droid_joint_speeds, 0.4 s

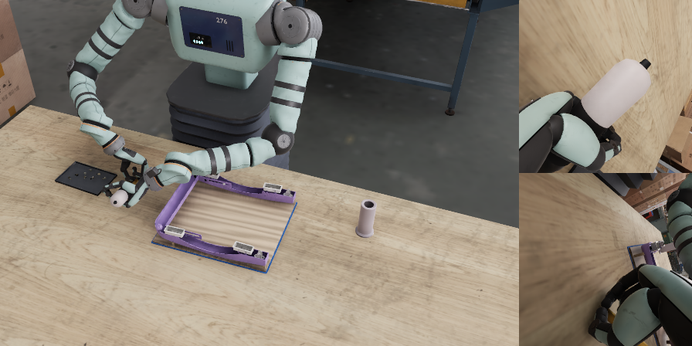R joints 27 41 -37 105 95 -77 -57, 396 -118 -2, 29 11 -95, -38 92 -1, 0, tips 16 32 89, 16 46 90, 5 38 53. L joints 36 8 -40 78 54 -34 140, 528 -123 72, 28 -95 16, -43 2 90, 0, tips 13 -31 102, 17 -37 103, 4 -35 101. Torso joints 240. Base. Camera 1477 688 1132, -71 -28 -64, -37 93 1

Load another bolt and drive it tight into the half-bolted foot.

[0.00, 0.00, 0.00, 0.00, 0.00, 0.00, 0.00, 0.93, -0.001, -0.005, 0.000, 0.000, 0.003, 0.001, 0.000, 0.000, 0.000, 0.00, 0.00, 0.00, 0.00, 0.00, 0.00, 0.00, 1.00, 0.000, 0.000, 0.000, 0.000, 0.000, 0.000, 0.000, 0.000, 0.000, 0.000, 0.000, 0.000, 0.000]
